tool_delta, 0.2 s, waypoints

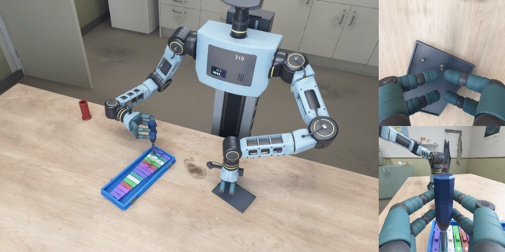R -129 833 895, 82 3 -56, -56 -1 -83, 20, tips 19 -17 128, 19 20 131, -19 20 131, -19 -17 129. L 186 977 724, 7 100 -2, 29 -1 96, 4, tips 19 10 109, 19 -10 109, -19 -10 109, -19 10 109. Base. Camera 987, 2 67 74, 100 -3 0

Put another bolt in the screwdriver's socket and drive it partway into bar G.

R503500500500500501485t500521490i500462477m500462478r500534480 L502499508500500500501t500500500i500500500m500500500r500500500 B500500500
